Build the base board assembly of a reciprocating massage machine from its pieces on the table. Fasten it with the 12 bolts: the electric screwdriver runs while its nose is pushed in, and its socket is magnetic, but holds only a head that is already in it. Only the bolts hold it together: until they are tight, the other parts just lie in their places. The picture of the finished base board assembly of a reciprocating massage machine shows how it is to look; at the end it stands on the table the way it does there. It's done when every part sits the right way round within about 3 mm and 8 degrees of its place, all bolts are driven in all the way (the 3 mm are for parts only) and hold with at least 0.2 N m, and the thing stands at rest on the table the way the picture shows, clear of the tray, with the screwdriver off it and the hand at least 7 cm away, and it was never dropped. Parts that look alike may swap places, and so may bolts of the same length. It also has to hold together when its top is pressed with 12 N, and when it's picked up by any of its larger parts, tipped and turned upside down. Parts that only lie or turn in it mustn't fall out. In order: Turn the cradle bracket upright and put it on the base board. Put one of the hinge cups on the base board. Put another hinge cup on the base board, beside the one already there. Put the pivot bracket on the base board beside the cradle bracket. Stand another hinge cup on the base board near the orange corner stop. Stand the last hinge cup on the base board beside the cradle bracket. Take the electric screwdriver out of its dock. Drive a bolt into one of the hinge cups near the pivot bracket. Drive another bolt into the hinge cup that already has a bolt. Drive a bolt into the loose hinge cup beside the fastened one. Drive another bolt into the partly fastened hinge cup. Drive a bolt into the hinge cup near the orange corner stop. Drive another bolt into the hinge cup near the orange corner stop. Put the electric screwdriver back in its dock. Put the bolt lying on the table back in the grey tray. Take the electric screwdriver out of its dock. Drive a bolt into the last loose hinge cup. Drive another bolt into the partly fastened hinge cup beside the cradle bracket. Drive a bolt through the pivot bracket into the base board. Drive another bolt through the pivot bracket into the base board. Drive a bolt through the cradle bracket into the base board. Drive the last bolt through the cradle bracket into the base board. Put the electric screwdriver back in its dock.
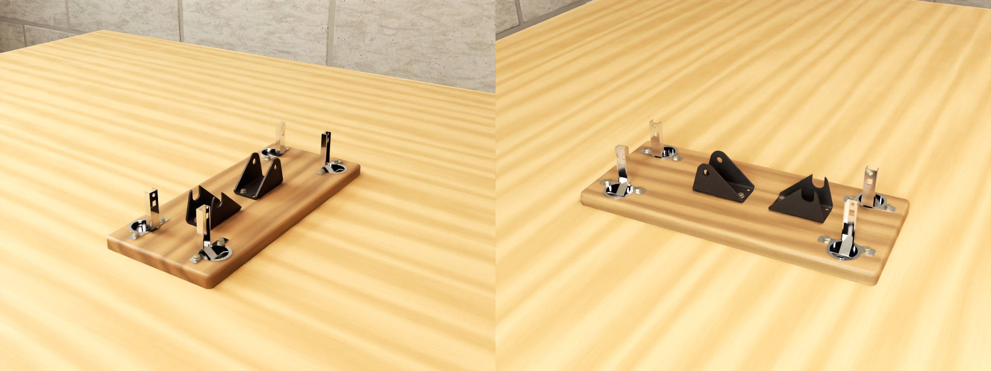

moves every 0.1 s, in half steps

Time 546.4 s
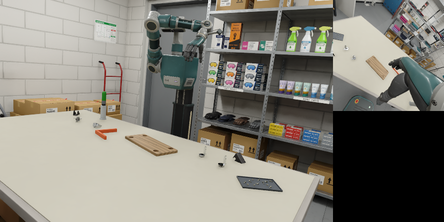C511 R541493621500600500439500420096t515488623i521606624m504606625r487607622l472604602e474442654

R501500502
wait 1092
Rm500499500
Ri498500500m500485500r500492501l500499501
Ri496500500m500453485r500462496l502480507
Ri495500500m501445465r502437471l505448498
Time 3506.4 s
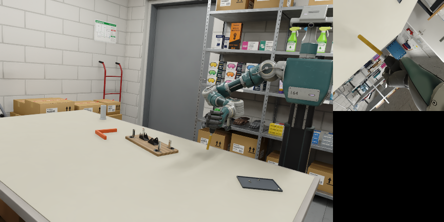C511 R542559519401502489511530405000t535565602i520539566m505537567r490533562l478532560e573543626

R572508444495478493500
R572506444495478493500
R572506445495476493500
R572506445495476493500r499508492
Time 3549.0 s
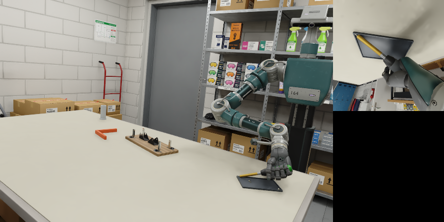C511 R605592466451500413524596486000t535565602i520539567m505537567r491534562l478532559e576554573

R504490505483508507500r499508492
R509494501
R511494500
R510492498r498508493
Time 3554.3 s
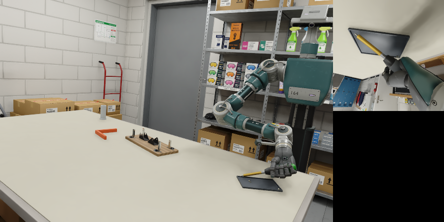C511 R608589465449494414522596480000t535565602i520539566m505538567r491534562l478532559e580558572

Rm500507493
hold
Rr499508493l500508490
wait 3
Rr498508493
hold
Rl499508490
hold
hold
Rm500508494
hold
hold
Rr499508493l500508490
hold
Ri500508491
hold
hold
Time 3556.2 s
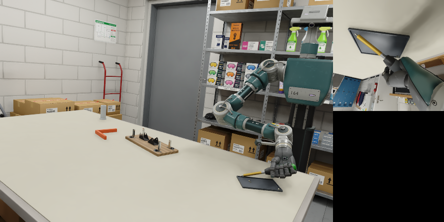C511 R608589465449494414522596480000t535565602i520539566m505538567r490534562l478532559e580558572

hold
Rm500507493
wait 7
Ri501507491l501508489
hold
hold
Rl500508490
hold
Rr500508493
hold
hold
Rr499508493
hold
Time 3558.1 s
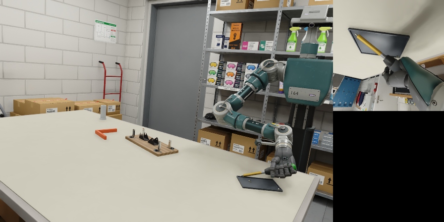C511 R608589465449494414522596480000t535565602i520539566m506537566r491534562l478532559e580558572

hold
hold
Rr498508493
hold
Rm499508494
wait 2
Rl500508491
hold
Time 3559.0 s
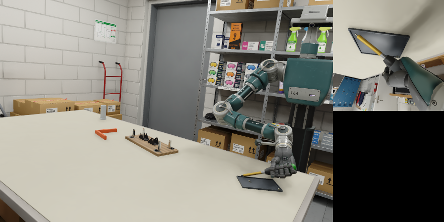C511 R608589465449494414522596480000t535565602i520539566m505538567r490534562l478532559e580558572

hold
hold
Ri500507490
Rl499508490
hold
Rm500507493
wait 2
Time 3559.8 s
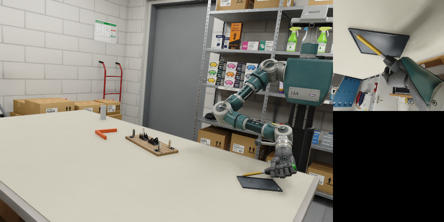C511 R608589465449494414522596480000t535565602i520539566m505537566r490534562l477532559e580558572

Rr499508493
Rl500508490
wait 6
Rr500508492
hold
Rl501508490
Rr499508493
Ri501508491
hold
Rl500508490
hold
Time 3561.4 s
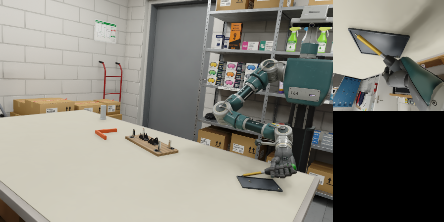C511 R608589465449494414522596480000t535565602i520539566m505537566r491534562l478532559e580558572

hold
Rm500508494
Rr498508493
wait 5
Rl499508490
hold
Rm500507493
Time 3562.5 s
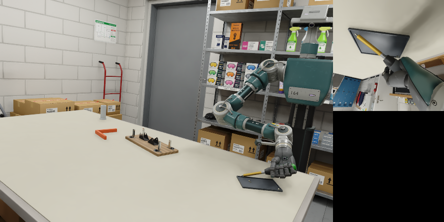C511 R608589465449494414522596480000t535565602i520539566m506538567r490534562l478532559e580558572

Rr499508493
hold
Rl500508490
Ri500507490
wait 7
Ri500508491
hold
hold
hold
hold
Rm499508494
Rl501508490
Ri501507491
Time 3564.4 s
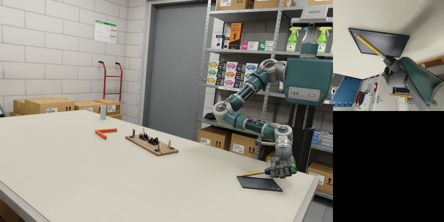C511 R608589465449494414522596480000t535565602i520539567m505538567r490534562l478532559e580558572

hold
Rr500508493
Rl500508490
hold
Rm500507493
Rr499508493
hold
hold
Rr498508493
hold
hold
hold
Rl499508490
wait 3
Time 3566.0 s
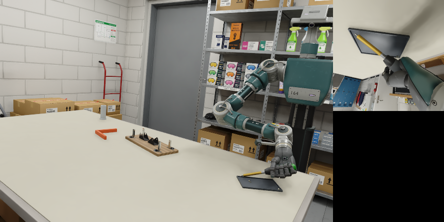C511 R608589465449494414522596480000t535565602i520539566m505537566r490534562l477532559e580558572

hold
Ri500507490l500508490
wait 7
Rr499508493
hold
hold
hold
Ri501508491
R501492502497500499500
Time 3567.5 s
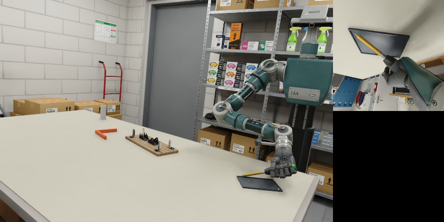C511 R608589465449494414522595480000t535565602i520539566m505537566r491534562l478532559e580558572

R500482504493502499500l501508490
R493468509485506495500
R485456515476510495500
R470452528467514494500
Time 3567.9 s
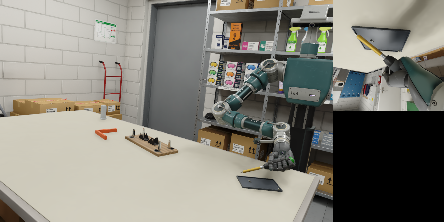C511 R605581468444484419524591465000t535565602i520539566m505537566r491534562l478532559e579558576

R460452539461516490500l500508490
R450458547460518489500r500508492
R445462549461520490500
R442466553461520490500e496498562
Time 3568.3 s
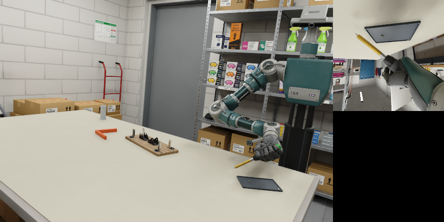C511 R593572479432467435524574437000t535565602i520539566m505537566r491534562l478532559e578560590

R439468556462522488500m500508494
R437470557462524488500r499508493
R438472559464526487500
R439476561467526488500r498508493e498490542
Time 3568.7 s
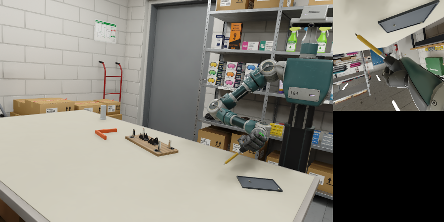C511 R578565493418459459517551416000t535565602i520539567m506538567r491534561l478532559e578559603

R437478561469526487500
R436480560470526485500r498508494
R436484560471528484500l499507490
R437484561472530486500
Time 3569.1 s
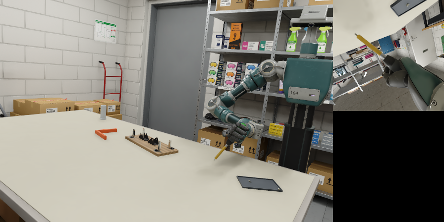C511 R563562507408463485504530405000t535565602i520539567m506538567r490533561l478532559e578556611

R437486561474528485500i500507490m500507493e496486526
R437488561476528484500
R435488562478528483500l500508490
R436490564480528483500
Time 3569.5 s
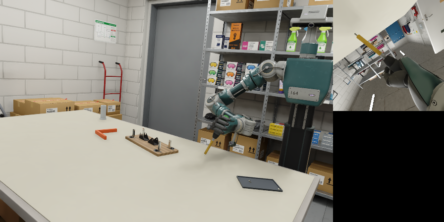C511 R548560522404474510486513402000t535565602i520539566m506537566r490534562l477532559e577553617

R438490563480528483500e489474524
R437494561481528482500
R437494561481526482500r499508494
R437496561483526481500
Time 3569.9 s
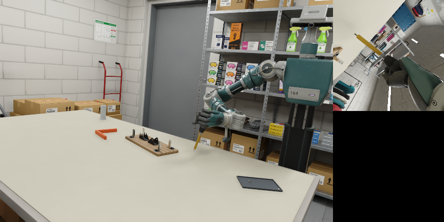C511 R533559536406489532468502405000t535565602i520539566m506537566r490534562l478532559e575548622

R437498561486524482500m499508493
R435498562487524484500
R435496562489524483500
R434494560489520483500e484452524
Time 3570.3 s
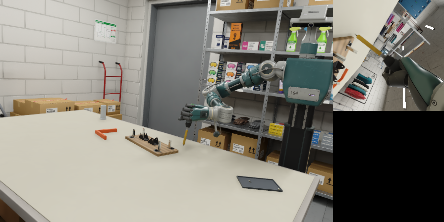C511 R518560551413505549451499413000t535565602i520539566m505537566r490534562l478532559e573541628

R434494560489518485500r500508493
R434492560492518486500l501508490
R433494561492516486500
R432492559493514488500
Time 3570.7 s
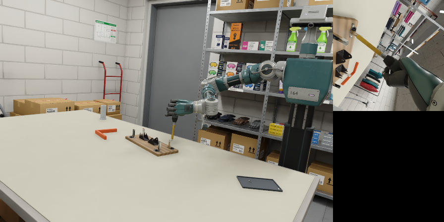C511 R503560565421516558441499420000t535565602i520539566m505537566r491534562l478532559e570530633

R432492559495512489500i501508491
R434492559496510491500
R433490557496506495500r499508494
R442496548496504495500
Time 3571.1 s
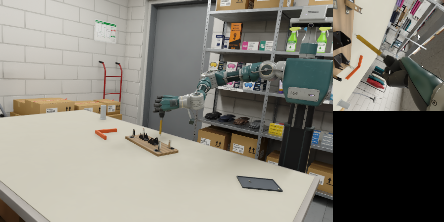C511 R488559577426522563435500424000t535565602i520539566m505537566r491534562l478532559e569520637

R455508538498506494500m500508494
R474524526498506494500l500508490
R490536513497506493500r498508493
R499542507497508493500e502528488
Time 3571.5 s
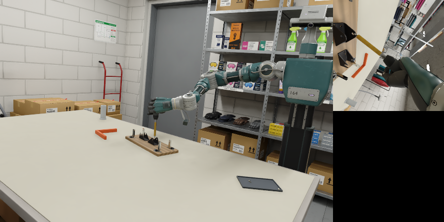C511 R482566582430527567431503427000t535565602i520539566m505538567r491534562l478532559e569521637

R502542504497508493500
R501532502498506494500
R501522502498504496500l499507490
R503510503497502497500
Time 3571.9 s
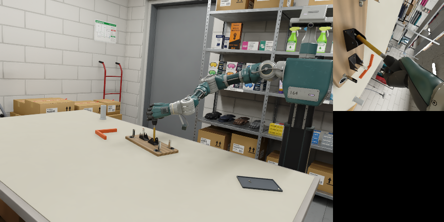C511 R482572583434530569428504430000t535565602i520539566m505538567r490534562l478532559e569526634

Rm500507493
R503498501r499508493
R502498499
hold
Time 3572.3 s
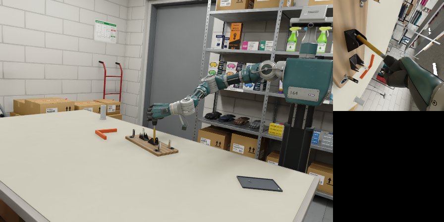C511 R482573583434530569428504430000t535565602i520539566m506537566r490534562l477532559e569527634

hold
Rl500508490
hold
Rl501508490
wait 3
Rr500508493
hold
hold
Ri500507490
Rr499508494
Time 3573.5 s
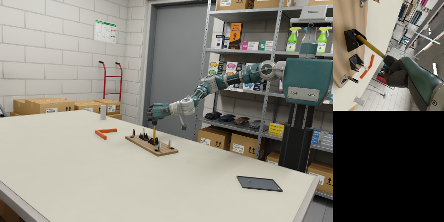C511 R482573583434530569428504430000t535565602i520539566m506537566r491534561l478532559e569527634

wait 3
Rr498508494
Rl500508491
hold
Rr499508494
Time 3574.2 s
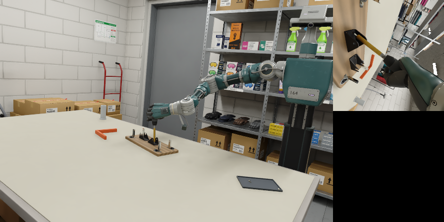C511 R482573583434530569428504430000t535565602i520539566m506537566r491534562l478532559e569527634

hold
hold
Rl499507490
hold
hold
Rm499508494
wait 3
Ri501508491l501508490
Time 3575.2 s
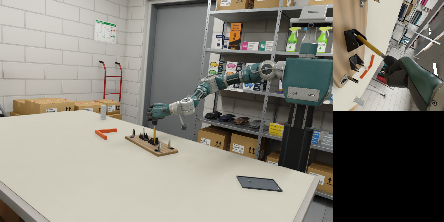C511 R482573583434530569428504430000t535565602i520539566m505538567r491534562l478532559e569527634

hold
hold
hold
Rm500508493
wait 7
Rl500508491
hold
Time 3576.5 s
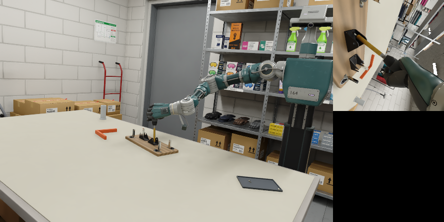C511 R482573583434530569428504430000t535565602i520539566m505538566r491534562l478532559e569527634

hold
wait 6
Rm500507493
hold
Rl499507490
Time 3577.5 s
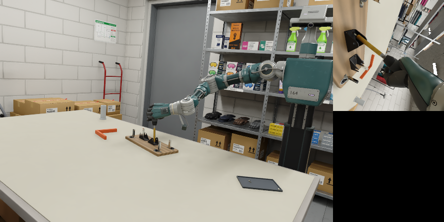C511 R482573583434530569428504430000t535565602i520539566m506537566r491534562l477532559e569527634

hold
hold
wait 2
Rl500508490
Ri500507490
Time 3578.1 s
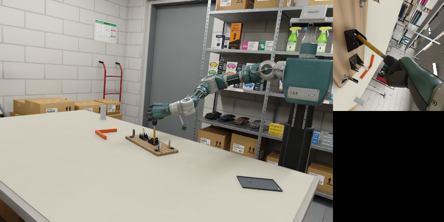C511 R482573583434530569428504430000t535565602i520539566m506537566r491534562l477532559e569527634

hold
Rm500508494
Rl501508490
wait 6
Rl500508490
hold
hold
Ri501508491r500508493
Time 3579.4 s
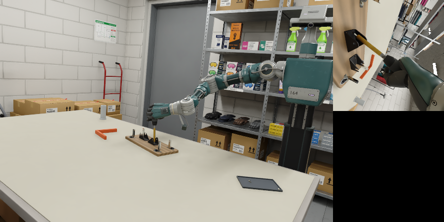C511 R482573583434530569428504430000t535565602i520539566m506538567r491534562l478532559e569527634

hold
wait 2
Rr499508493
Rm499507493
Rr498508494l499507491
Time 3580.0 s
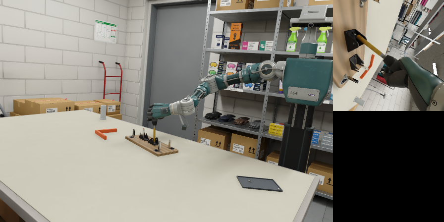C511 R482573583434530569428504430000t535565602i520539566m505538566r491533561l478532559e569527634

hold
hold
Rr499508495
hold
hold
Ri500507490
Rm500507493l501508490
Rr499508495
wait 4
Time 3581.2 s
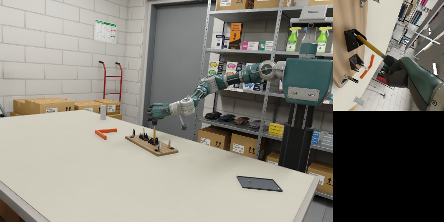C511 R482573583434530569428504430000t535565602i520539566m505537566r491534562l478532559e569527634

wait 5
Rm500508494
hold
hold
hold
Ri501508491l500507490
R504498500
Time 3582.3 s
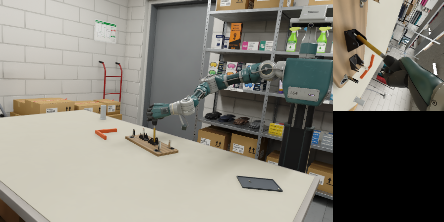C511 R482573583434530569428504430000t535565602i520539566m506538567r491534562l478532559e569527634

R504502500498500501500
R503504501496500502500
R503504501r498508494
R504502500
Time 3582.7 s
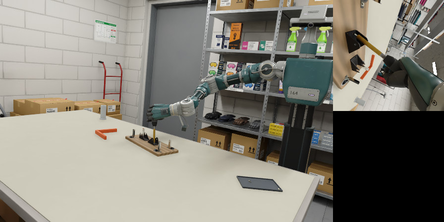C511 R482574583434531569428503430000t535565602i520539566m506538567r491534562l478532559e570527634

R504502500
Rm500507493
R502500504r499508493
hold
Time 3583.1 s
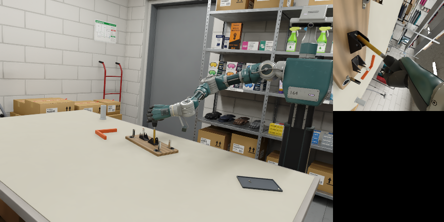C511 R482575584434531569429503430000t535565602i520539566m506538566r490534562l478532559e570527635

R503494501500500500500l500508491
R504494498503500501500
R505494496505500502500
R505496496505500502500
